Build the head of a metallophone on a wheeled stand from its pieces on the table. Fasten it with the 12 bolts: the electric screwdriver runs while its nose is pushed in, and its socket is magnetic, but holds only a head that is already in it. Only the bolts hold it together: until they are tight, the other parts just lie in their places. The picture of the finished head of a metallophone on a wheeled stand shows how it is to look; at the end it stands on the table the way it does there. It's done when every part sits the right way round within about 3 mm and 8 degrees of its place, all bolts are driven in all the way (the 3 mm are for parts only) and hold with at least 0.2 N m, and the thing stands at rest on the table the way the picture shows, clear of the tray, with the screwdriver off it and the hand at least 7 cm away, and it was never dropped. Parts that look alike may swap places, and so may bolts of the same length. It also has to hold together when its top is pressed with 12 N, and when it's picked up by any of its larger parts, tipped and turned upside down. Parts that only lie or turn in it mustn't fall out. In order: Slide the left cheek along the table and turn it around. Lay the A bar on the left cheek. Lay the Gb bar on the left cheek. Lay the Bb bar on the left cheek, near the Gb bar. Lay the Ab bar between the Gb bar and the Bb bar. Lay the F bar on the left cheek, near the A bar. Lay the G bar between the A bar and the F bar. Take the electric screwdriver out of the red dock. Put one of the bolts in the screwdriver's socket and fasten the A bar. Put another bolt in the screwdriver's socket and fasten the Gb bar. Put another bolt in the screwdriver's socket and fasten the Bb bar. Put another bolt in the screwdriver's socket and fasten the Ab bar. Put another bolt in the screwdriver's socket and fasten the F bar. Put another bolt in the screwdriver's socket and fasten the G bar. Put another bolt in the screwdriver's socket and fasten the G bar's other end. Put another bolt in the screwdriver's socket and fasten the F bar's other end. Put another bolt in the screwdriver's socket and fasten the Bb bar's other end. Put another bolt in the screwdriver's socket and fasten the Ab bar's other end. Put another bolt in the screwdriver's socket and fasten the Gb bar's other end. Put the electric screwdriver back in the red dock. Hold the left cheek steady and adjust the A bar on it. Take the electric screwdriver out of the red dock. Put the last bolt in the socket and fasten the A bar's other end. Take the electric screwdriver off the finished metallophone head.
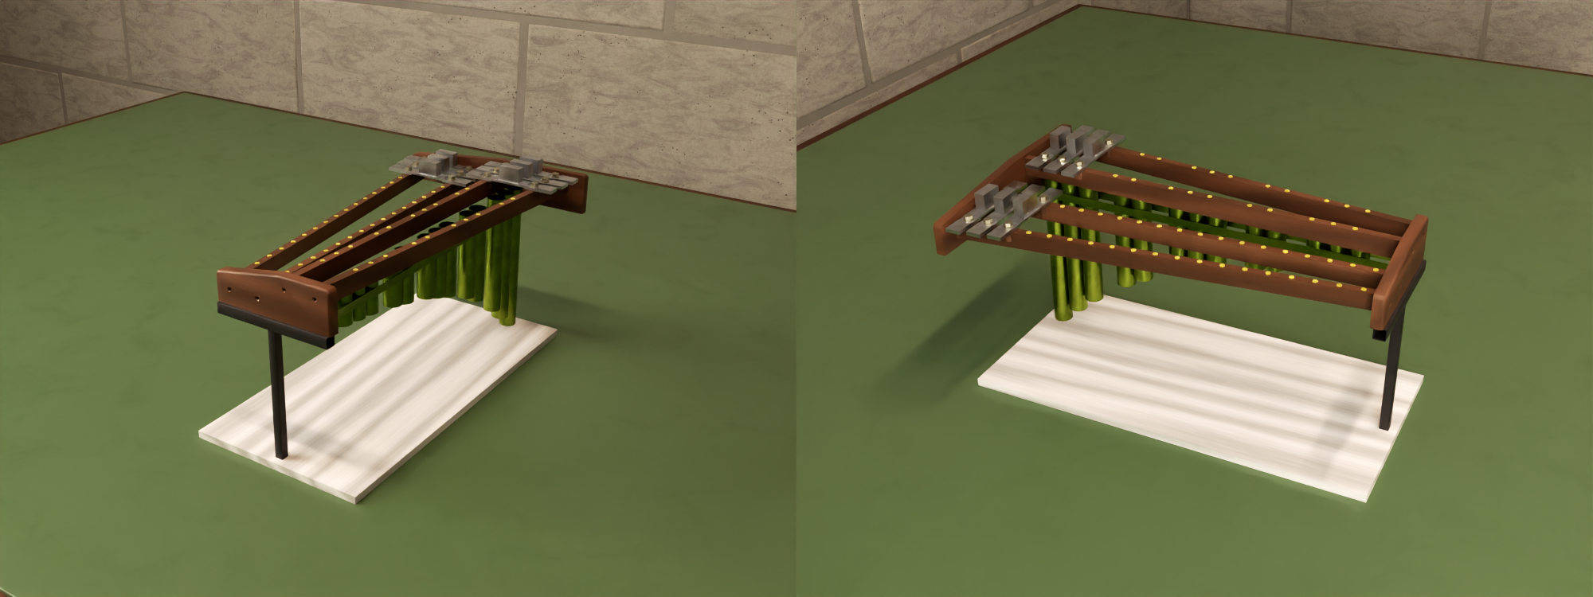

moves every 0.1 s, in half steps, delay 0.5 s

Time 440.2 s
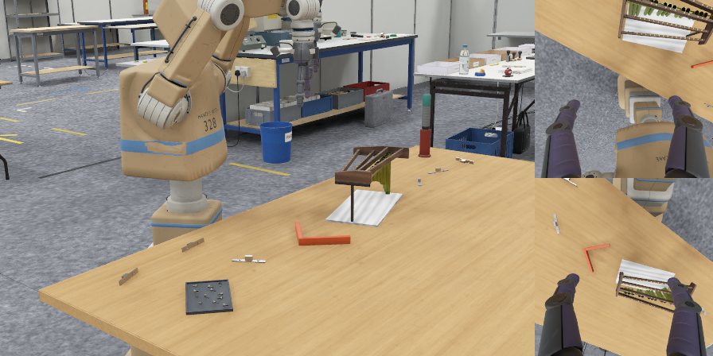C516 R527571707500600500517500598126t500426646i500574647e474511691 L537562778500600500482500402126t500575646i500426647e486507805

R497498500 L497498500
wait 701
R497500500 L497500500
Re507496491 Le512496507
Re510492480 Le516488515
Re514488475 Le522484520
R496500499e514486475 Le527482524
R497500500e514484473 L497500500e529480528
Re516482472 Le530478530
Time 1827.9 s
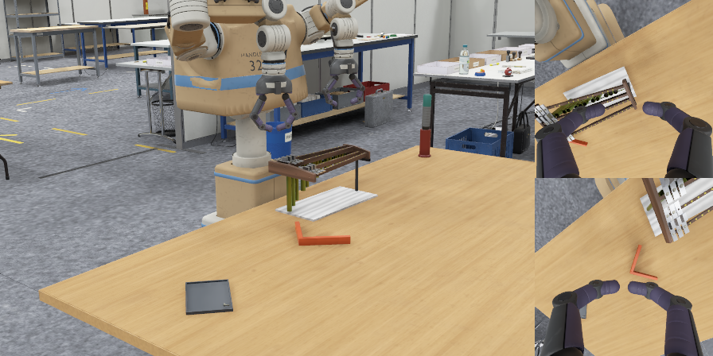C516 R507589680499600501596501526010t500486630i500513630e458510666 L562590778500600500590500543049t500533630i500467631e593496815

hold
hold
hold
hold
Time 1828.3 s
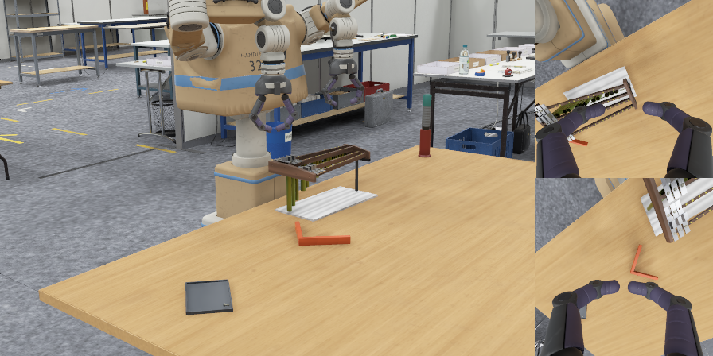C516 R507589679499600501597501526010t500486630i500513630e457510666 L562590778500600500590499543049t500533630i500467631e593496815

R500502503 L498504503e516536495
R500512503 L498512503e534582489
R499518504 L500518503e535606484
R499510504 L503512502e521578486
L500504503
hold
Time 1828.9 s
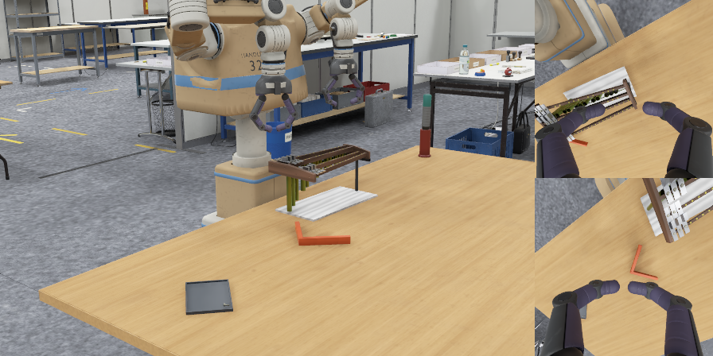C516 R507589679499600501597501526010t500486630i500513630e458511666 L561590778500600500590500543049t500533630i500467631e595499815

hold
R499498502
hold
hold
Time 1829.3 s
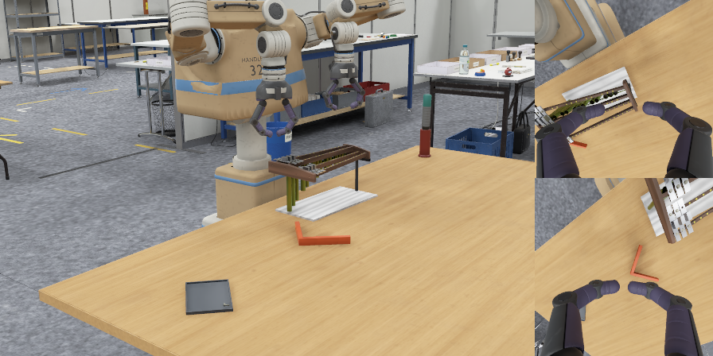C516 R507592679499600501596501526010t500486630i500513630e458513666 L562593777500600500590500543049t500533630i500467631e600514812

Ri500500501
Rt500494506i500506506
Rt500477516i500523516
Rt500458517i500545517
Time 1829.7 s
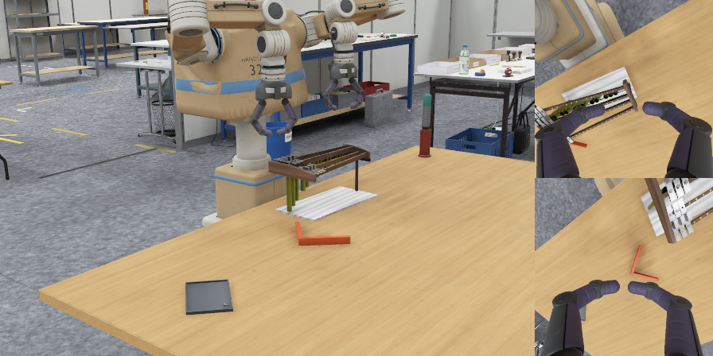C516 R507592679499600501597501526010t500486630i500513630e458513666 L562593777500600500590500543049t500533630i500467631e599514812

Rt500451510i500553510
hold
Rt500480498i500522497
Rt500490498
hold
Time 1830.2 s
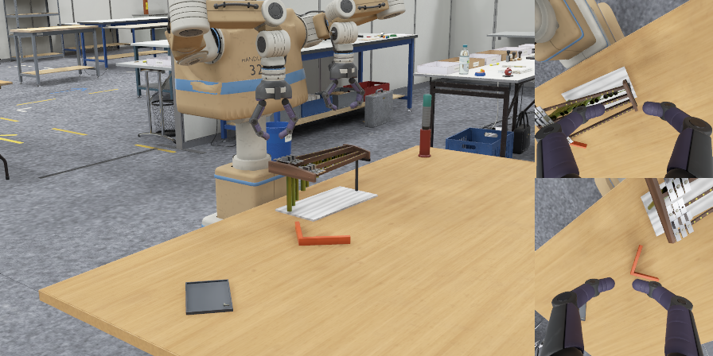C516 R507592679499600501596501526052t500465645i500533645e458513666 L562593778500600500590500543049t500533630i500467631e599514812

hold
hold
Lt500501501i500500501
Lt500507508i500492508
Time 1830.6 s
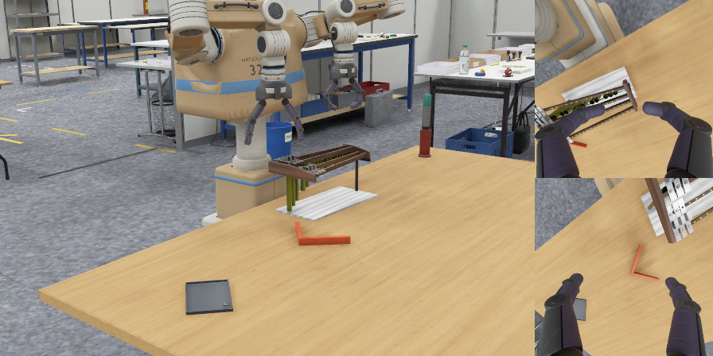C516 R507592679499600501597501526126t500428647i500573647e458513666 L562593778500600500590500543049t500533630i500467631e599514812

Lt500520515i500478515
Lt500534515i500466515
Lt500533508i500471509
Lt500519502
Lt500509499i500491500
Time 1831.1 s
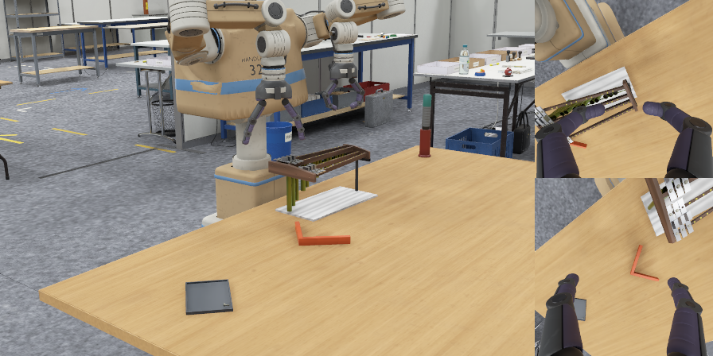C516 R507592679499600501596501526126t500425646i500574647e458513666 L562593778500600500590500543052t500535632i500466633e599514812

Li500495499
hold
hold
hold
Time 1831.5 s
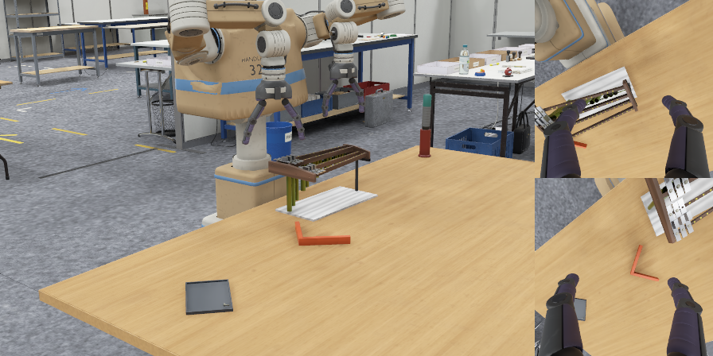C516 R507592679499600501596501526126t500425646i500574647e458513666 L562593778500600500590500543124t500571647i500431647e599514812

hold
hold
L500500500500508500500t500495500i500505500
L502508494502524501500e496488499
L504514488502540504500i500505500e488474499
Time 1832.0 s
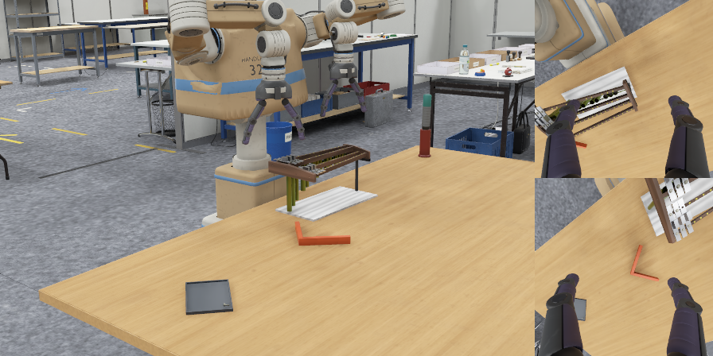C516 R507592679499600501596501526126t500425646i500574647e458513666 L562593778500600500590500543126t500574646i500426646e599514812

L506518482502554504500t500499500i500504501e484466495
L508520476502564507500t500493502i500512503e480468490
L510522475502570507500t500488503i500519504
L511522476499572507500t500489502i500516503
L511522476499572507500t500505498i500491498e493512479
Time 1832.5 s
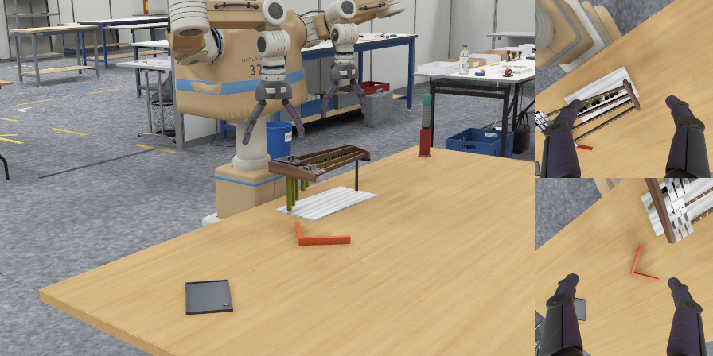C516 R507592679499600501597501526126t500425646i500574647e458513666 L562595775499600502597501523121t500569646i500431647e598511812

L510522477498570509500
L509520479499562507500i500486496
L505520484499552507500
L504522488499538504500i500498499
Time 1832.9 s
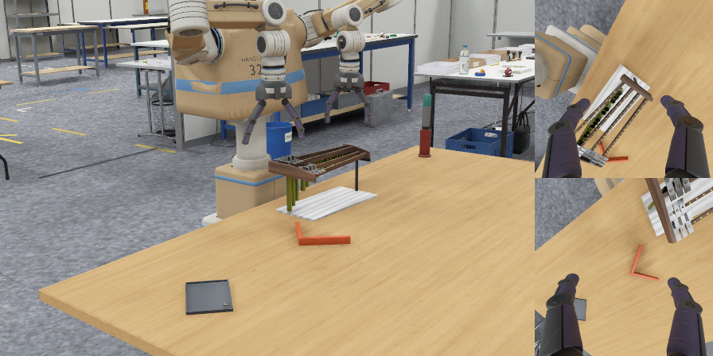C516 R507592679499600501596501526126t500425646i500574647e458513666 L564600770496600505598505479096t500559649i500447650e595508808

L502520494498522503500
hold
hold
L499498504
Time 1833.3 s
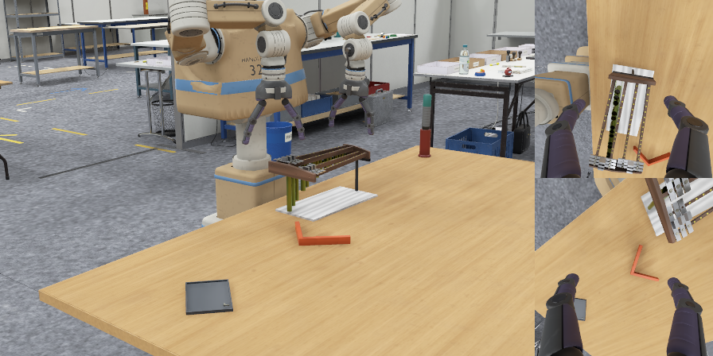C516 R507592679499600501596501526126t500425646i500574647e457513666 L566605765493599508578511439118t500568646i500433647e593511804

L500498503500500500500
hold
hold
hold
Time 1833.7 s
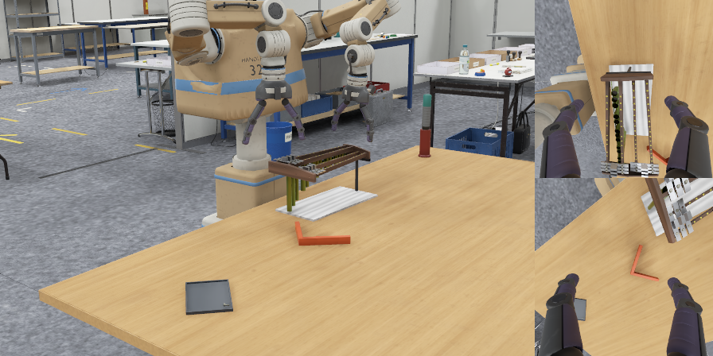C516 R507592679499600501596501526126t500425646i500574647e457513666 L566608764492599508572511431120t500569646i500432647e593513802

L498498503
hold
hold
hold
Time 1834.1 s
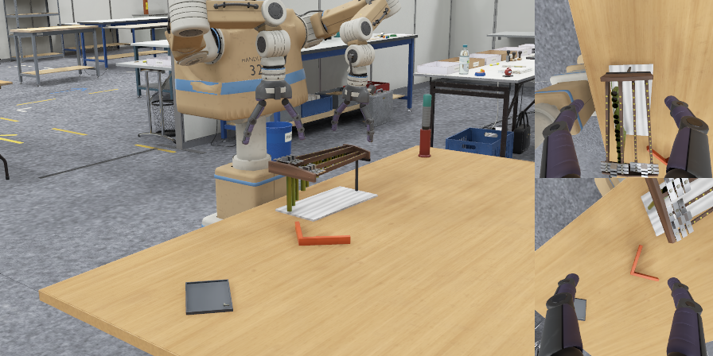C516 R507592679499600501597501526126t500425646i500574647e457513666 L566608764492599508572511431120t500569646i500432647e593513802

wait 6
L499502504
L499526504
L499550504
L499554504
L499546504
L499534504
L499524504
L499514504
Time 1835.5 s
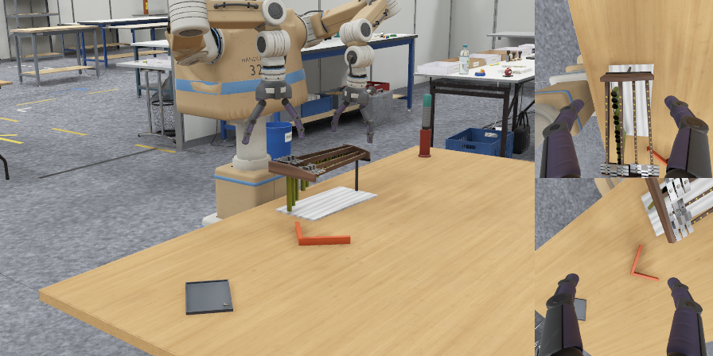C516 R507592679499600501596501526126t500425646i500574647e457513666 L566612764492599508572511431120t500569646i500432647e594517801

hold
hold
Lt500494500i500505500
hold
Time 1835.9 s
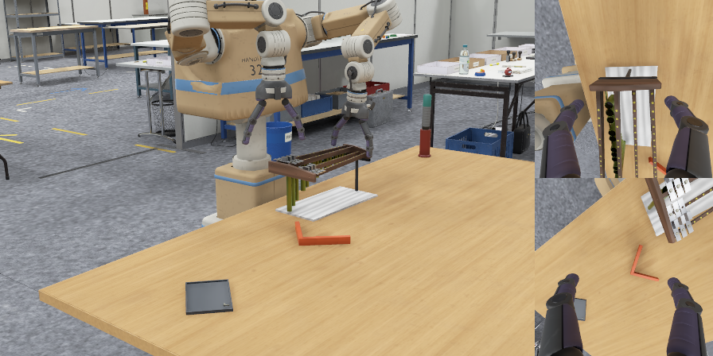C516 R507592679499600501596501526126t500425646i500574647e457513666 L566621764492599508572512431120t500569646i500432647e594523799

Li500505500
Lt500498500i500504500
Li500505500
Lt500498500
Lt500497500i500505500
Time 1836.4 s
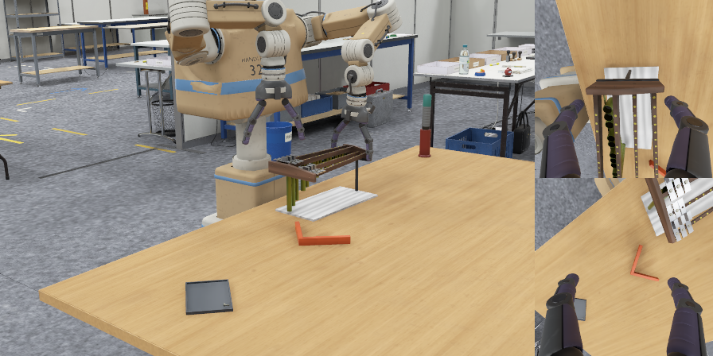C516 R507592679499600501597501526126t500425646i500574647e457513666 L566622764492599508572511431112t500564646i500436647e594523799

Lt500497500i500505500
Lt500497500i500505500
Lt500497500i500505500
Lt500497500i500505500
Lt500497500i500505500
Lt500501500i500505500
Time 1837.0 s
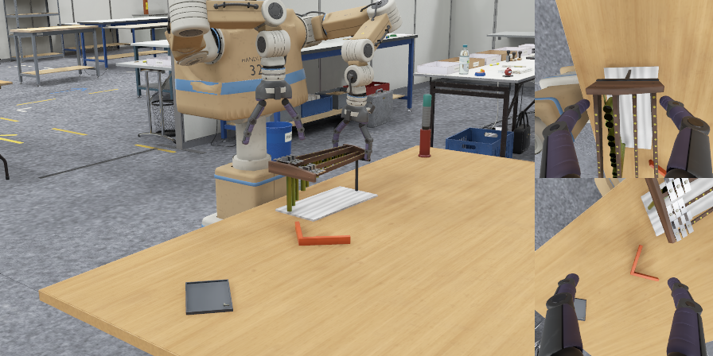C516 R507592679499600501596501526126t500425646i500574647e457513666 L566622764492599508572511431099t500559646i500443647e594523799

Li500505500
Li500505500
Li500505500
Lt500495500
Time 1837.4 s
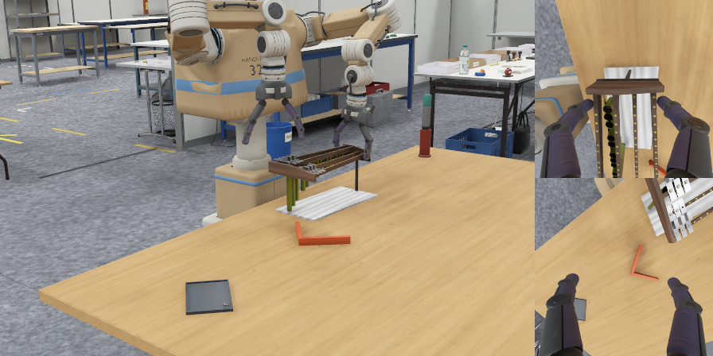C516 R507592679499600501596501526126t500425646i500574647e457513666 L566622764492599508572511431091t500556646i500448647e594523799

Lt500486500i500515499
Lt500478499i500528496
Lt500474498i500537492
hold
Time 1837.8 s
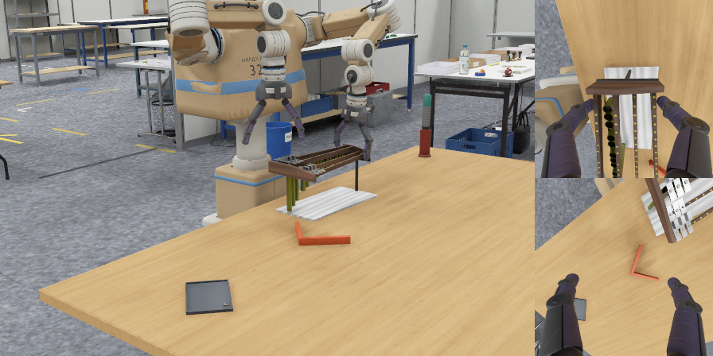C516 R507592679499600501596501526126t500425646i500574647e457513666 L566622764492599508572511431088t500558646i500453647e594523799

Lt500473497i500539491
hold
hold
Lt500474498
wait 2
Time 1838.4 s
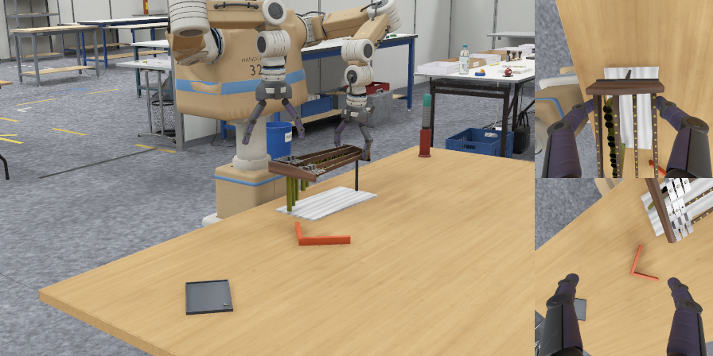C516 R507592679499600501596501526126t500425646i500574647e457513666 L566623764492599508572511431080t500552646i500455646e594523799

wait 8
R499498504500498500500t500505500i500495500e505494504
R507502511502484501500t500512500i500488500e514484508
R515506519502466501500i500488500e527474514
R525510530503450502500t500510500i500489500e538468519
R530514536504438501500t500507500i500489500e547470524
R533518539506430502500t500506500i500489500
R535518540507426501500t500505500i500489500
R535520543508424499500t500506500i500489500
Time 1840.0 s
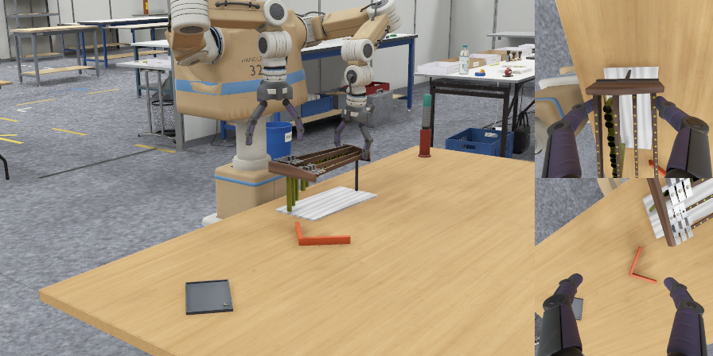C516 R508593681498600501593501538112t500435647i500563647e460510667 L566622764492599508572511431080t500552646i500455646e594523799

R537520544508426499500t500507500i500490500
R537520544508426499500t500508500i500495500
R537518544508426499500t500508500i500496500
R535518543510424497500t500508500
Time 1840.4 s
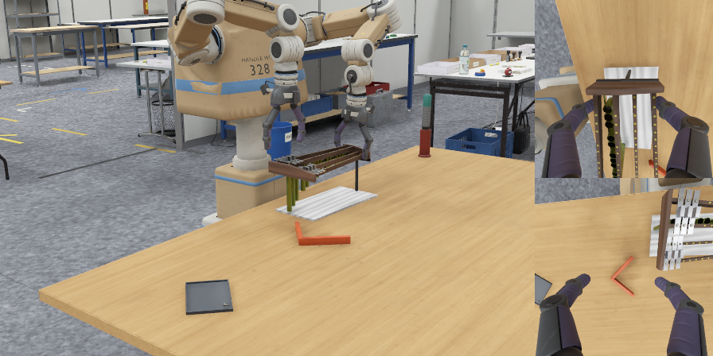C516 R516598689495600505558499581089t500444647i500550647e470507672 L566623764492599508572511431080t500552646i500455646e594523799

R535520543512426497500t500498500i500496500
R535520540512428497500t500501500i500490499
R534520541511426496500t500506499i500484498
R532520540509430495500t500511499i500484497e546506536
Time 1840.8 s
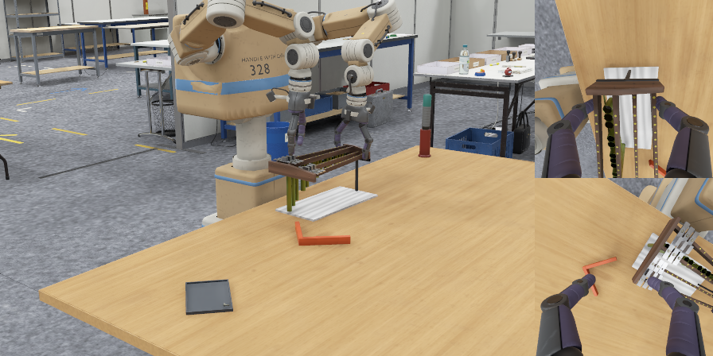C516 R523602697492599507514494599074t500452647i500543647e482509676 L566623764492599508572511431080t500552646i500455646e594523799

R530518536511438496500t500503500i500507501
R523518526508454496500
R515520519505466496500
R507512511502482497500i500506500
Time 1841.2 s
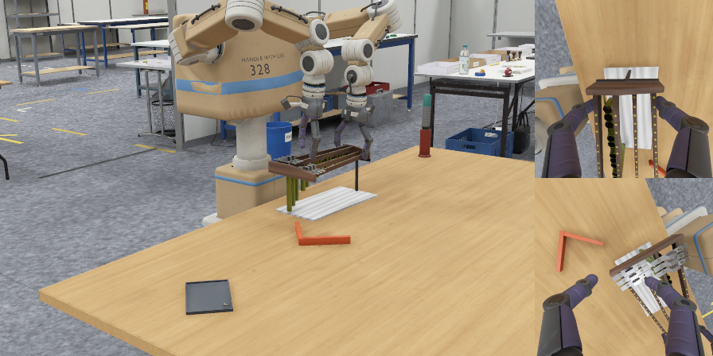C516 R531606706488599511461485591061t500456647i500534646e492511682 L566623764492599508572511431080t500552646i500455646e594523799

hold
hold
hold
hold
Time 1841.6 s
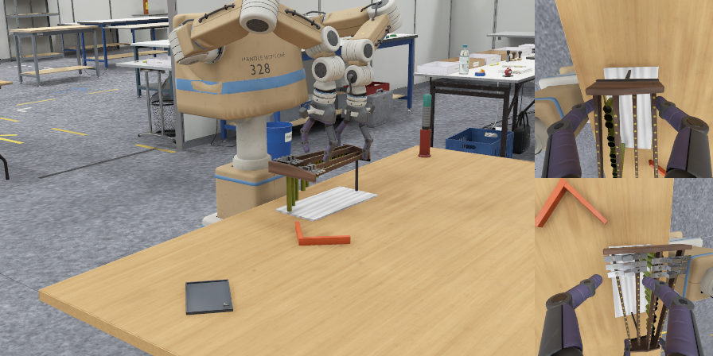C516 R536611712486598512431482570063t500459646i500539647e500513688 L566623764492599508572511431080t500552646i500455646e594523799

hold
hold
hold
hold
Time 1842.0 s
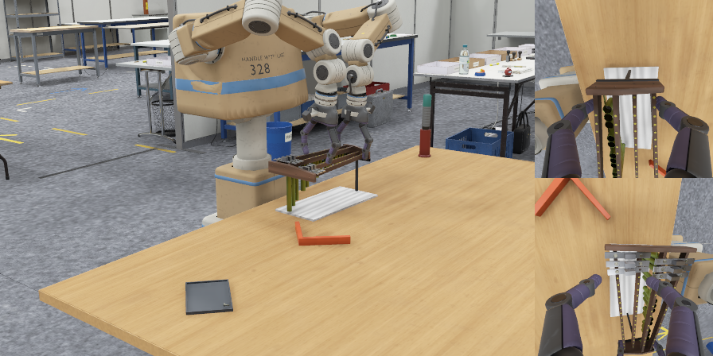C516 R536612712487598513429482568065t500459647i500541647e500514688 L566623764492599508572511431080t500552646i500455646e594523799

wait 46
R498508503
R498524503
R496532502
R497528500
R496524502500500500500
R499518502
R499510502
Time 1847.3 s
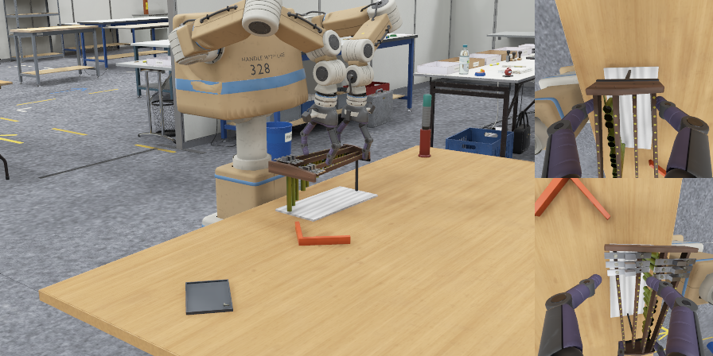C516 R536615712487598513429482568065t500459647i500541647e501516688 L566623764492599508572511431080t500552646i500455646e594523799

R499502502
hold
Rt500501500i500499500
Rt500505500i500495500
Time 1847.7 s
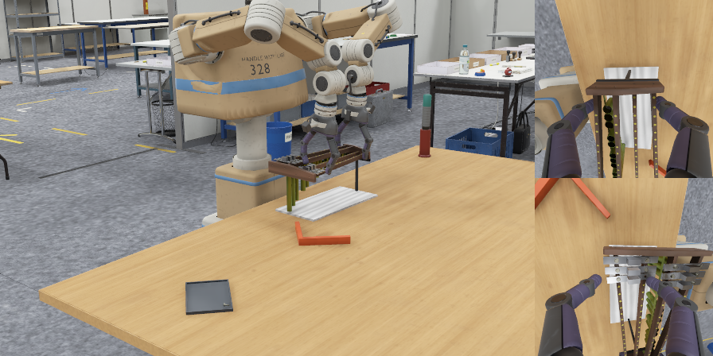C516 R536620712486598513429481568065t500459647i500541647e502520688 L566623764492599508572511431080t500552646i500455646e594523799

hold
Rt500505500i500495500
Rt500505500i500495500
Rt500506500i500495500
Rt500506500i500495500
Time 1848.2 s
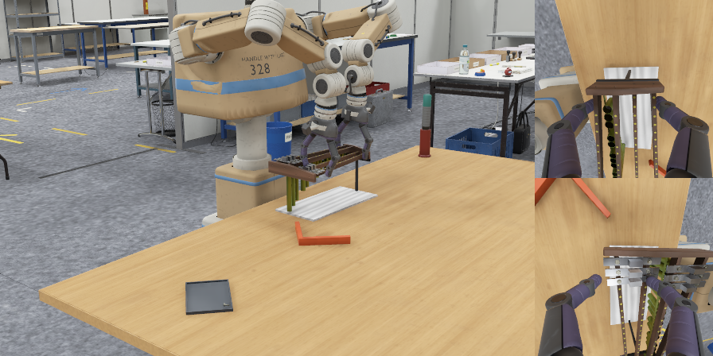C516 R536621712487598513429481568063t500460647i500540647e502520688 L566623764492599508572511431080t500552646i500455646e594523799

Rt500506500i500499500
Rt500506498i500491498
Rt500514496i500479495
Rt500521493i500467489
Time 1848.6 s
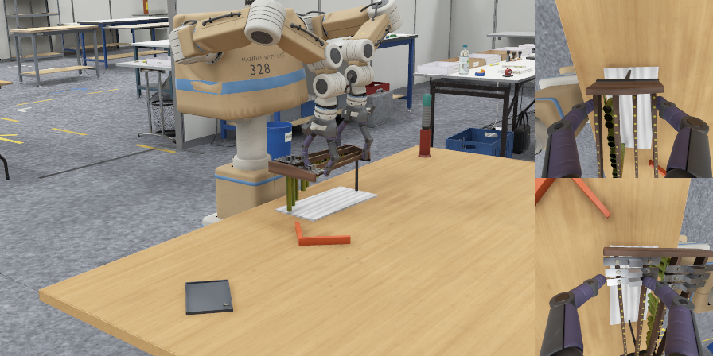C516 R536621712487598513429481568051t500467647i500534647e502520688 L566623764492599508572511431080t500552646i500455646e594523799

Rt500522493i500465488
Rt500523492
hold
Rt500522493
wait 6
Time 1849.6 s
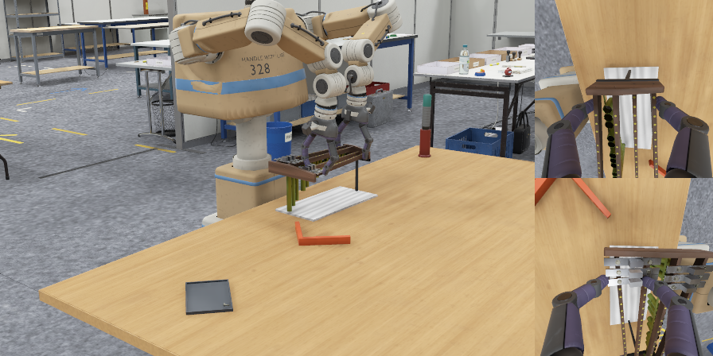C516 R536621712486598513429481568047t500470646i500534647e502520688 L566623764492599508572511431080t500552646i500455646e594523799

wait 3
R499498504500502500500
R499498504500508500500
R499498504500514500500
R499496504500518497500t500522493
R500496503500518497500 L497496500500500500500
R500498503500514500500
Lt500473498
hold
hold
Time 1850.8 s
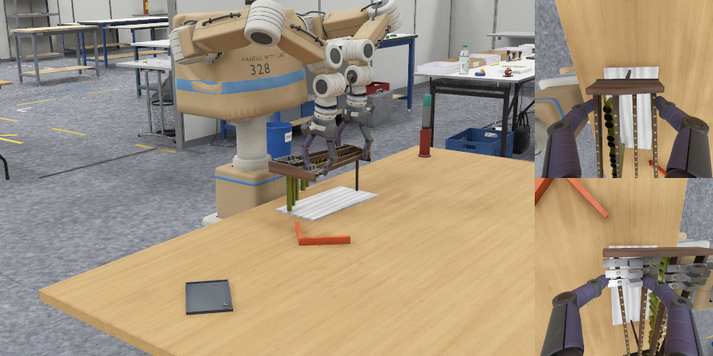C516 R536621712487598514433481572047t500471646i500534647e501521687 L566623765492599508571511431080t500552646i500455646e594523799

hold
hold
hold
hold
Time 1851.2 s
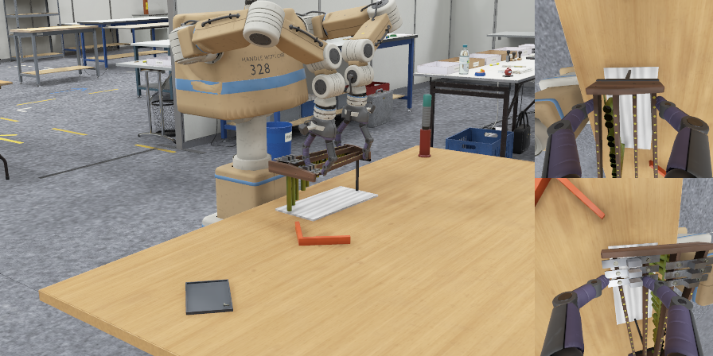C516 R536621712487598514436481575046t500471646i500534647e501521687 L566623765493599508571511431080t500552646i500455646e594523799

hold
hold
hold
hold
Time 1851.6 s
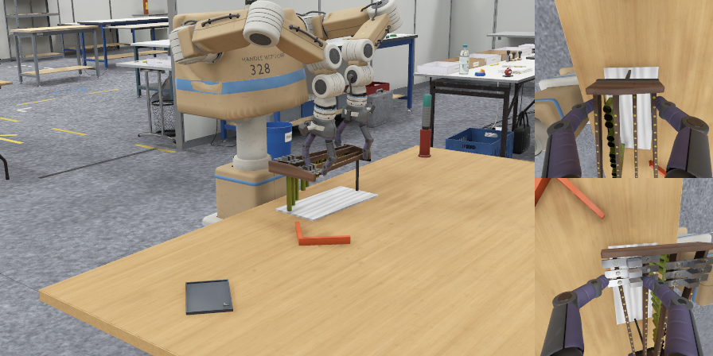C516 R536621712487598514436481575046t500471646i500534647e501521687 L566623765493599508571511431080t500552646i500455646e594523799

hold
hold
hold
hold
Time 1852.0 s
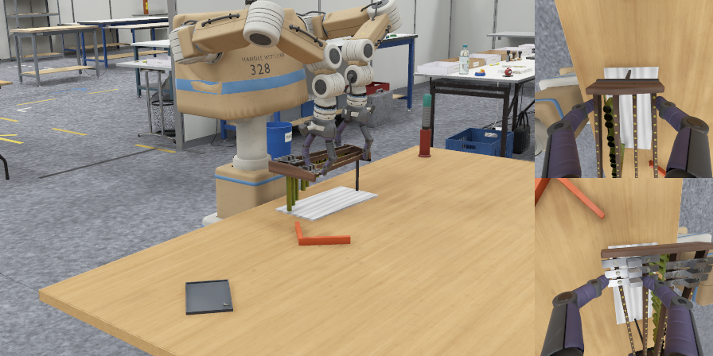C516 R536621712487598514437481575046t500471646i500534647e501521687 L566623765493599508571511431080t500552646i500455646e594523799

hold
hold
hold
hold
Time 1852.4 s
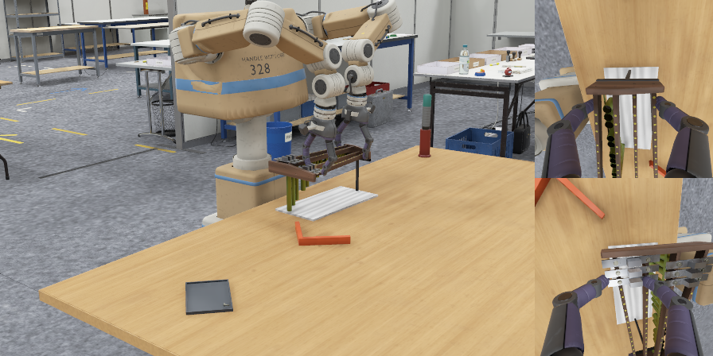C516 R536621712487598514437481575046t500471646i500534647e501521687 L566623765493599508571511431080t500552646i500455646e594523799

hold
hold
hold
hold
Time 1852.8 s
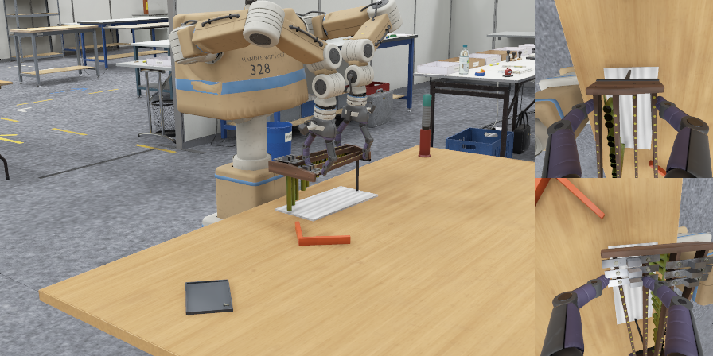C516 R536621712487598514437481575046t500471646i500534647e501521687 L566623765493599508571511431080t500552646i500455646e594523799

hold
hold
hold
hold
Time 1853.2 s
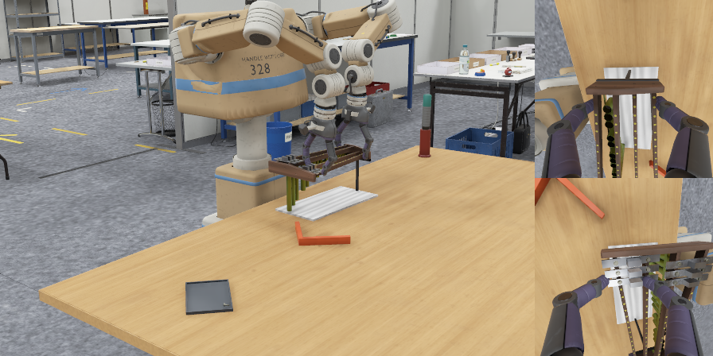C516 R536621712487598514437481575046t500471646i500534647e501521687 L566623765493599508571511431080t500552646i500455646e594523799

R500498500498500499500
R500498500498494499500
R499498502500490500500t500521493
R499498502500492500500t500512496i500476493
